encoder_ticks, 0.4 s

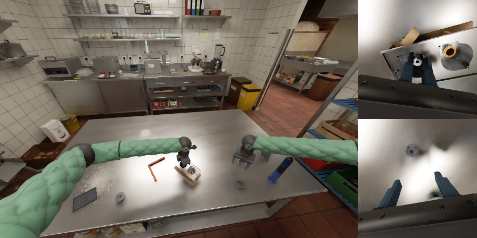R joints 75 77 -106 117 72 -65 85, 567 -476 821, 0 0 -100, -64 -77 0, 72. L joints 65 19 -93 103 64 -84 7, 624 -107 800, 0 0 -100, -98 -20 0, 17. Torso joints 755. Camera 149 -17 1531, 81 -10 -58, -13 -99 0
2904,2928,844,3381,2864,1312,3011,72,2786,2269,985,3216,2772,1093,2127,17,755

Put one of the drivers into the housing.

2905,2928,844,3382,2863,1312,3011,72,2786,2270,985,3218,2772,1093,2128,32,755
